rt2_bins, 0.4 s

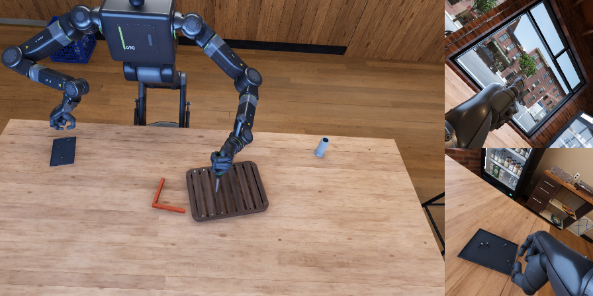R 350 -310 830, 17 7 -98, 11 -99 -5, 4, tips 17 33 107, 18 61 108, 6 43 74, -10 40 66, -22 40 59. L 628 305 1053, 38 -91 18, -88 -42 -23, 0, tips 65 -95 79, 22 -35 69, 5 -32 66, -11 -27 60, -28 -39 73. Base. Camera 1212 330 1881, -61 3 -79, -2 100 6

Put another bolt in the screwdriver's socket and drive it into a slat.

0 125 124 109 123 124 119 245 128 128 128 128 128 128 128 128 128 128 128 128 128 128 128 166 180 115 131 142 171 255 128 128 128 128 128 128 128 128 128 128 128 128 128 128 128 128 128 128
